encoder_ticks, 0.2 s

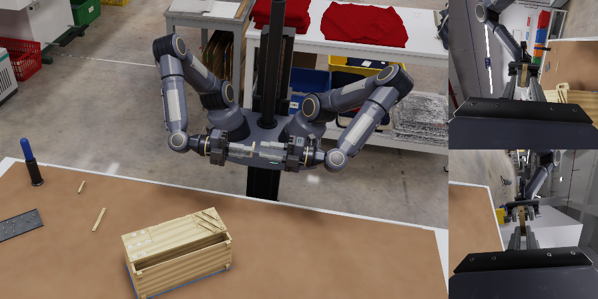R joints 8 33 8 106 72 73 -45, 451 -8 340, 0 100 0, 0 0 100, 11. L joints 36 35 39 110 58 62 -40, 430 36 342, 0 -100 1, -1 -1 -100, 30. Torso joints 505. Base. Camera 1515 131 1186, -77 -16 -62, -21 98 2
2135,2420,2135,3250,2870,2880,1532,11,2460,2443,2496,3302,2712,2754,1591,30,505,0,0,2048

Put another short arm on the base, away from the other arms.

2135,2420,2135,3250,2870,2880,1533,0,2449,2452,2499,3309,2720,2735,1580,30,505,0,0,2048
